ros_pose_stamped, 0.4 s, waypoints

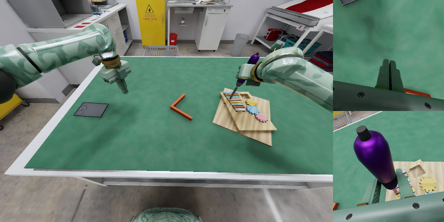R 653 -344 175, 76 -18 -63, -24 -97 -1, 31. L 628 198 116, -7 -10 -99, 83 -56 0, 2. Base. Head 0 50. Camera 214 0 455, 65 0 -76, 0 -100 0
right_pose: {position: {x: 0.6533, y: -0.3442, z: 0.1748}, orientation: {x: 0.895, y: -0.111, z: 0.430, w: 0.050}}
right_gripper: {position: 0.0306}
left_pose: {position: {x: 0.6280, y: 0.1977, z: 0.1159}, orientation: {x: 0.881, y: 0.470, z: -0.054, w: 0.029}}
left_gripper: {position: 0.0016}
base: {forward: 0.0000, left: 0.0000, turn_left: 0.000}
head: {pan: 0.001, tilt: 0.867}

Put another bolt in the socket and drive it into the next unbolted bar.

right_pose: {position: {x: 0.6533, y: -0.3442, z: 0.1728}, orientation: {x: 0.897, y: -0.111, z: 0.425, w: 0.052}}
right_gripper: {position: 0.0004}
left_pose: {position: {x: 0.6260, y: 0.1477, z: 0.1179}, orientation: {x: 0.839, y: 0.538, z: -0.068, w: 0.045}}
left_gripper: {position: 0.0000}
base: {forward: 0.0000, left: 0.0006, turn_left: 0.000}
head: {pan: 0.008, tilt: 0.866}
